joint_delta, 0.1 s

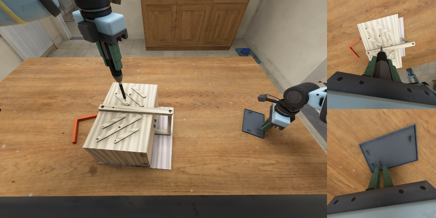R joints 116 62 -121 85 94 -61 141, 496 -462 36, -1 0 -100, 87 -49 -1, 10. L joints 129 29 -85 87 -77 103 30, 523 141 348, -1 0 -100, -51 -86 0, 29. Torso joints 428. Base. Camera 178 0 571, 62 0 -78, -1 -100 0

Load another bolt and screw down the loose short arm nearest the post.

R496498500498500503500500 L495500498501496496500471
